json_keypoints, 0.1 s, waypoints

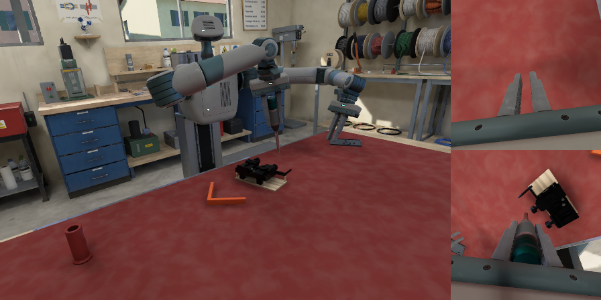R 566 -37 234, -3 21 -98, -56 -81 -16, 34. L 575 314 87, -7 -45 -89, -100 0 8, 17. Base. Camera 1245 -705 481, -79 51 -35, 57 82 -7
{"right": {"points": [570.4, -62.8, 350.9, 581.3, -15.4, 238.0, 551.1, -59.0, 229.5]}, "left": {"points": [583.2, 367.5, 193.7, 556.6, 313.9, 88.2, 593.1, 314.0, 85.2]}, "base": [0.0, 0.0, 0.000]}

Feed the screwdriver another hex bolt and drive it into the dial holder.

{"right": {"points": [558.9, -66.9, 349.8, 557.3, -41.1, 232.2, 549.6, -59.4, 230.0]}, "left": {"points": [564.3, 414.3, 192.5, 537.7, 376.8, 79.8, 579.0, 379.7, 76.7]}, "base": [0.3, 0.0, 0.000]}
